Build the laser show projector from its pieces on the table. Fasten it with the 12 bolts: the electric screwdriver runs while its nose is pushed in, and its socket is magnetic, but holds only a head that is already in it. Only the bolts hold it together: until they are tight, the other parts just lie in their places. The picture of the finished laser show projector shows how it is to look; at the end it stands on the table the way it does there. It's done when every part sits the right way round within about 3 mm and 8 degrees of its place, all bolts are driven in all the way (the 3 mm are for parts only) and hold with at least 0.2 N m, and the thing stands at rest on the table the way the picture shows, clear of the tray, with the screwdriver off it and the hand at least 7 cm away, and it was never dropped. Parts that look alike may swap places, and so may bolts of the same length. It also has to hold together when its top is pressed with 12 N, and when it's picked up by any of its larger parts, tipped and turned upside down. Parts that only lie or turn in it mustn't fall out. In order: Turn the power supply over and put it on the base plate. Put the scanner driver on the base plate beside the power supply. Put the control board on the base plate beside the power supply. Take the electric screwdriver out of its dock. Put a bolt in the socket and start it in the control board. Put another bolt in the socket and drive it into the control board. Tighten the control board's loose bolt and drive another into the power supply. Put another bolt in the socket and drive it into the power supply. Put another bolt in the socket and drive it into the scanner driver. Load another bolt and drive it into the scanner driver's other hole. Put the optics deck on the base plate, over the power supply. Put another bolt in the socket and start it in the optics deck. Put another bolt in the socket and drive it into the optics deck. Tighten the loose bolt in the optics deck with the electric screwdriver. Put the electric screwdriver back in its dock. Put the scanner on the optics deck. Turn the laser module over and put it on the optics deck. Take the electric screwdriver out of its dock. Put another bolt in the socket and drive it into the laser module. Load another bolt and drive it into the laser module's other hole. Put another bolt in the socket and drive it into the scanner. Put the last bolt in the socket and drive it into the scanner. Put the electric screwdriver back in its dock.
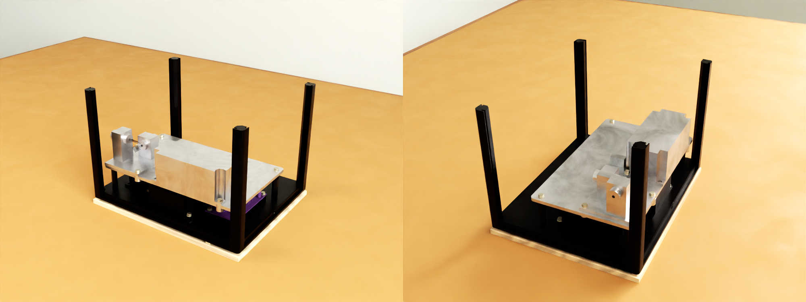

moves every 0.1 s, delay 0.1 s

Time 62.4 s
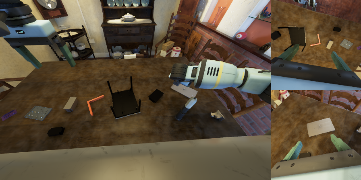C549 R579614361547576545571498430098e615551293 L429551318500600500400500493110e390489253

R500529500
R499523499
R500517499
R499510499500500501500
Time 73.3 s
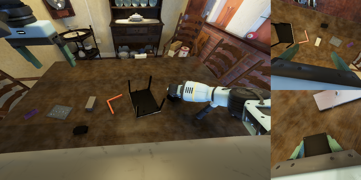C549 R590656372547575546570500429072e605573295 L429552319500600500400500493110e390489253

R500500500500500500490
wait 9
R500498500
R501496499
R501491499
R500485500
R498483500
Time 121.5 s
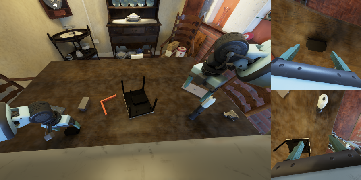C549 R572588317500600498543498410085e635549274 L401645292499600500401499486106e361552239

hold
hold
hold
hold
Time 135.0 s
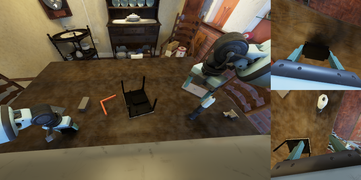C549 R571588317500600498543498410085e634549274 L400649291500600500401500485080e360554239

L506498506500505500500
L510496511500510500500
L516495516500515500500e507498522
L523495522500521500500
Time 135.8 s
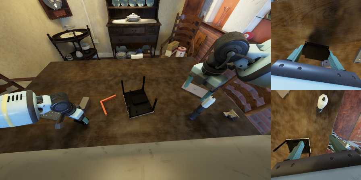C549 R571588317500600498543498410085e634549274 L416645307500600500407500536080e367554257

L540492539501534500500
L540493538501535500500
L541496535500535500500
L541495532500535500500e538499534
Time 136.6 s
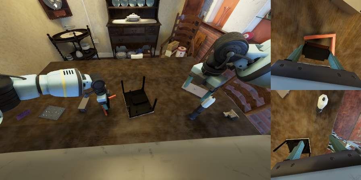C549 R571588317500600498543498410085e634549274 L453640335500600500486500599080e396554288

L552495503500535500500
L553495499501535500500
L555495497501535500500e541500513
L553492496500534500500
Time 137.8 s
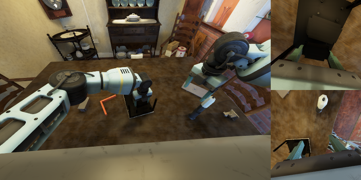C549 R571588317500600498543498410085e634549274 L513640333500600500594500533080e447559300

L504519500
L500515500e505507497
L499511500
L500505500
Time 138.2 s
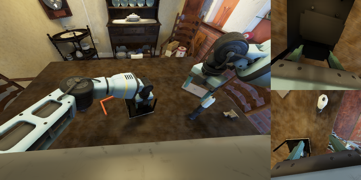C549 R571588317500600498543498410085e634549275 L515648333500600500596500528080e452565298

hold
hold
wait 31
L499501500
L499503500500501499500
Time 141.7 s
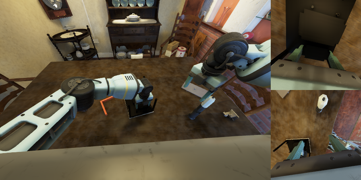C549 R571589317500600498543498410085e634549274 L515649333500600500596500529080e452566298

L499505500
L500505500
L500505500
L500505500
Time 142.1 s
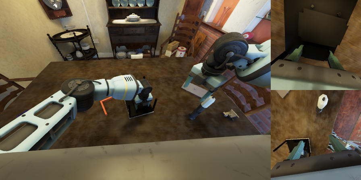C549 R571589317500600498543498410085e634549274 L515651333501600500596499528080e452567297

L500504500
L499502499
hold
hold
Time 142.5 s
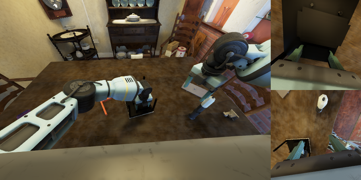C549 R571589317500600498543498410085e634549275 L515653333501600501596499528080e452568297

hold
hold
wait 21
L499501500500500500514
L499501500500500500513
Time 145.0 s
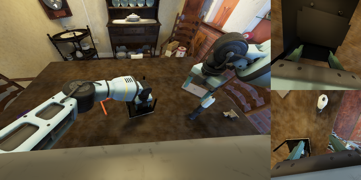C549 R571589317500600498543498410085e634549275 L515653333501600500596499528080e452568297

hold
hold
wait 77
L500499500
L500496499
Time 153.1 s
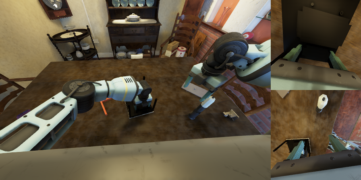C549 R571589317500600498543498410085e634549275 L515653333501600500596499528093e452568297

L500492499
L500489500
L500485500
L500482500500499500504e497486504
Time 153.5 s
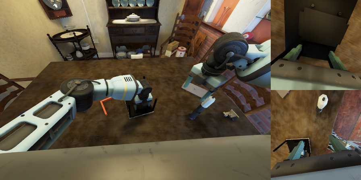C549 R571589317500600498543498410085e634549275 L515650333501600501596499528093e451566298

L497481499500498500500
L493480499499496501500
L486482498499491500500
L478485498500487500500
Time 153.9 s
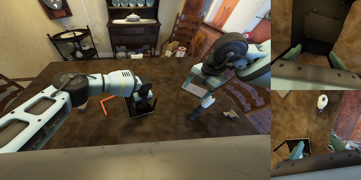C549 R571589317500600498543498410085e634549275 L513642333501600500595499531097e448561299

L469491497500483500500
L463495496500479500500e463491501
L456499495499475500500
L450500495499472500500
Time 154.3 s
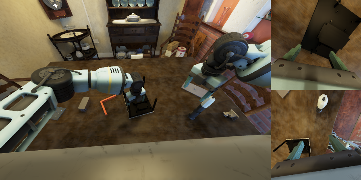C549 R571589317500600498543498410085e634549274 L501637331501600501584499554097e434556300

L448501494499471500500e454493491
L449502491499471501500
L451502492500471501500
L450504495500471500505
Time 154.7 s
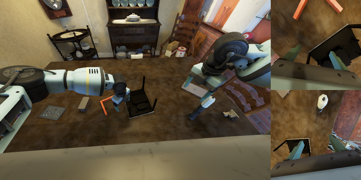C549 R571588317500600498543498410085e634549275 L479637329501600501554499584097e414553297

L449504496499471500500e460498482
L448505493499471500500
L448504492500470500500
L449504492500471500500e465497475
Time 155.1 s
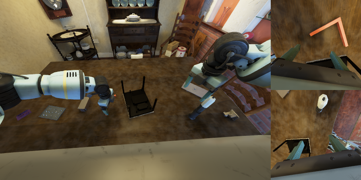C549 R571588317500600498543498410085e634549274 L456639326500600500513499599102e396553288

L449504493499471501500
L448503495499471501500
L448504494500471500503
L449504493500471500500
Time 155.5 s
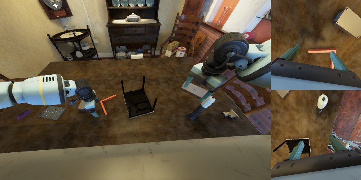C549 R571588317500600498543498410085e634549274 L434641323500600500468500595102e381552276

L449504492500471500497e477498472
L449504493500471500500
L448503493500471501500
L448503492500471501500
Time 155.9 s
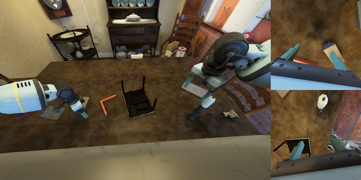C549 R571588317500600498543498410085e634549274 L411642320500600500431500572101e370552263

L448502493500470500500
L450501494500471500500e489497479
L449502495500471500505
L447504494500471500503
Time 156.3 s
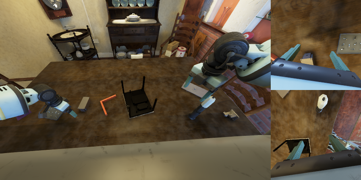C549 R571588317500600498543498410085e634549274 L388643316500600500406500535101e364552252

L445504494500471500500
L445503495500471501500
L447503494500471501500e498500494
L448504493500471500500
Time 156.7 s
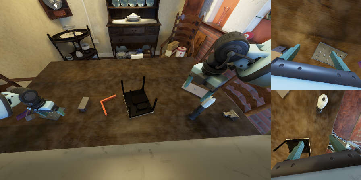C549 R571588317500600498543498410085e634549274 L364644314500600500400500491104e361552245

L448504492500471500500
L449504490500472501504
L454502492500474501500
L459502494500476501500
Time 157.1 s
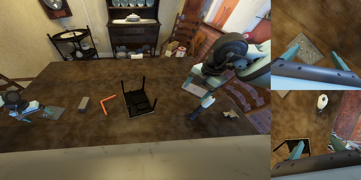C549 R571589317500600498543498410085e634549275 L342647310500600499414499449104e361554244

L467502497501480501500
L472501498501484500500
L480500498500489500500
L488500499500493501500
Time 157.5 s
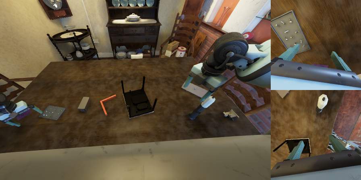C549 R571589317500600498543498410085e634549274 L327647308500600500434500425108e363558248

L494500500500496501500
hold
hold
hold
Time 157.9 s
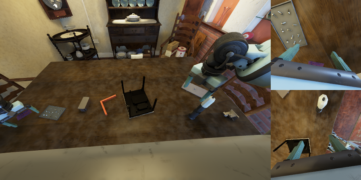C549 R571589317500600498543498410085e634549275 L323647307499600500439499420108e364559250

hold
B502503500
B505509500
B510517500
B514524500
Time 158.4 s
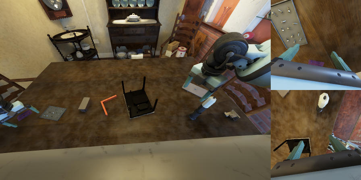C549 R571589317499600498543499410085e634549275 L323647307499600500439499421108e364559250

B517529500
L499502500 B518531500
B518531500
B517529500
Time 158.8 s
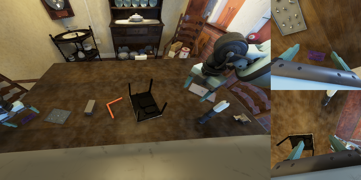C549 R571589317500600498543498410085e636549273 L323647307499600500439499421108e366559249

B515524500
B511518500
B506510500
hold
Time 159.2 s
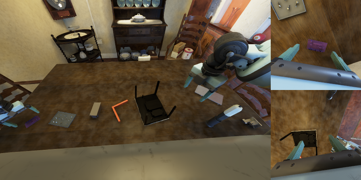C550 R572589317500600498543498410085e635549274 L324648307499600499439499421108e365559249

hold
hold
hold
hold
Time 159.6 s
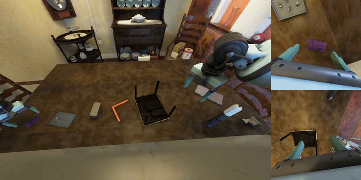C549 R571589317500600498543498410085e633549275 L323647307499600500439499421108e363559250

hold
hold
hold
hold
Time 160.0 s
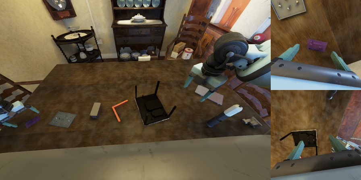C549 R571589317500600498543498410085e634549275 L323647307499600500439499421108e364559250

hold
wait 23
L500500500500500500494
L500503500
L500507500500500500494
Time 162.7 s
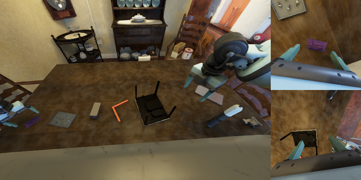C549 R571589317500600498543498410085e634549275 L323647307499600500439499421102e364559250

L499513499500500499494
L498517498500500499494
L498519498500499500495
L499518499
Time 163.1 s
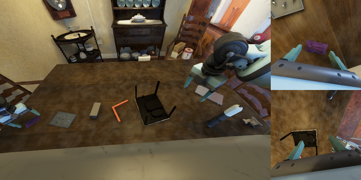C549 R571589317500600498543498410085e634549275 L323654307500600499439500420091e366563252

L499513499500500500500
L499508499
L499504500
hold
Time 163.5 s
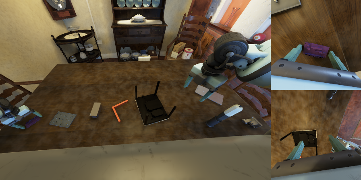C549 R571589317500600498543498410085e634549275 L323659306500600499440500420091e368568255

hold
L500500500500500500494
hold
hold
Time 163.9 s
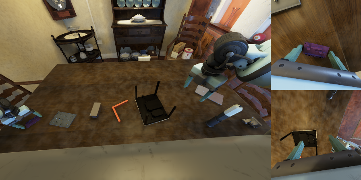C549 R571589317500600498543498410085e634549275 L322659306500600499440500420085e369568255

L499500500500500500494
hold
L500501500500500500494
hold
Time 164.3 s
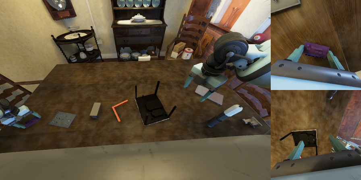C549 R571589317500600498543498410085e634549275 L322659306500600499440500420079e369568255

hold
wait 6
L501499500
L501496500
L500492501
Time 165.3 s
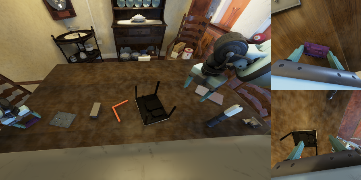C549 R571589317500600498543498410085e634549274 L323658306500600499440500420079e369568255

L500488501
L501486500
L500485499
L500488499
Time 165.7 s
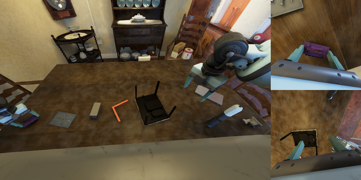C549 R571589317500600498543498410085e634549275 L323653306500600499440499420079e366564253

L500492500
L501496501
hold
hold
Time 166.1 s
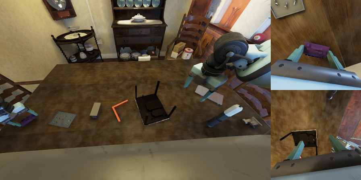C549 R571589317500600498543498410085e634549275 L323650307500600499440500420079e365561251

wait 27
L500499500
L500498500
L500496499500501500500
L503493500500503500500
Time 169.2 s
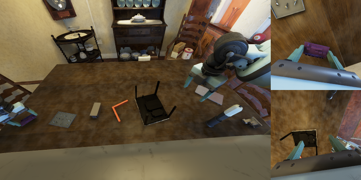C549 R571589317500600498543498410085e634549275 L323649307500600499440500420079e365561250

L508490501500506500500
L516488504500510500500
L522486505500514500500
L530484507500519499500e494485489
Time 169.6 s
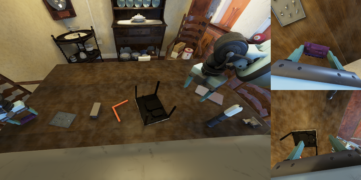C549 R571589317500600498543498410085e634549275 L328645308500600499431499428079e363558247

L537483508500523499500
L544486510500527500500
L549489512500530500500
L551492513499531500500
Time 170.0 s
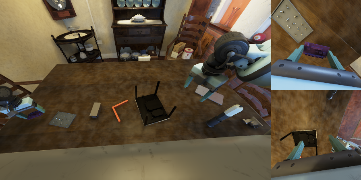C549 R571588317500600498543498410085e634549274 L344638312499600500409499458079e360552242

L551493514499531500500
L550493515500531500500e505496514
L548492514500531499500
L548490512499531499500
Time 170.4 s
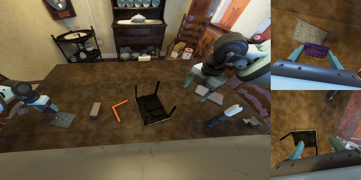C549 R571589317500600498543498410085e634549275 L366635319499600500400499504079e361551246

L548492510499531500500
L548489512500531500500e508496520
L548489513500531500500
L549490514499531500500
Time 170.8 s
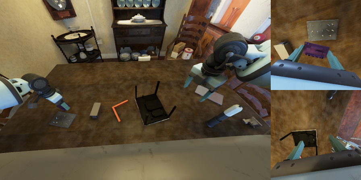C549 R571589317500600498543498410085e634549274 L387630324499600500413499549079e364550253

L549490514499531500500
L549492513500530500500e518496528
L549491513500530500500
L550490513500531500500
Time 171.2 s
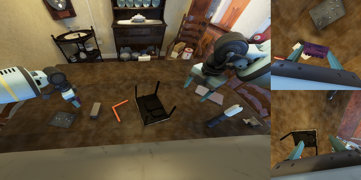C549 R571588317500600498543498410085e634549275 L409627330498600500445499583079e371549265

L550490512499531500500
L550488511499531500500e526495528
L549487511500531499500
L548489510500531500500
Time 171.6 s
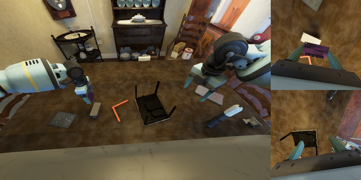C549 R571589317500600498543498410085e634549274 L431621335498600499489500599079e381547277

L547491510499530500500e532496525
L548491511499531500500
L549491512500531500500
L549491512500531500500
